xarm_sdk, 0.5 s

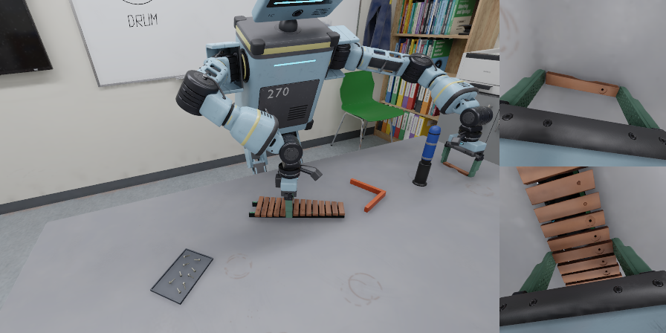R 458 -168 32, 1 1 -100, 87 -50 0, 85. L 479 559 14, -1 0 -100, -100 6 1, 110. Base. Camera 1098 -487 585, -84 25 -49, 32 95 -7
right.set_servo_cartesian([458.3, -168.3, 31.5, 179.7, -0.9, 60.2])
right.set_gripper_position(657)
left.set_servo_cartesian([478.8, 558.9, 14.3, 179.7, -0.3, -93.6])
left.set_gripper_position(847)
base.move(0.0, 0.0, 0.0)

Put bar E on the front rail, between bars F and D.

right.set_servo_cartesian([458.1, -168.2, 30.7, 179.7, -0.9, 60.2])
right.set_gripper_position(773)
left.set_servo_cartesian([478.8, 559.2, 12.5, 179.8, -0.2, -93.6])
left.set_gripper_position(747)
base.move(0.0, -0.2, 0.0)
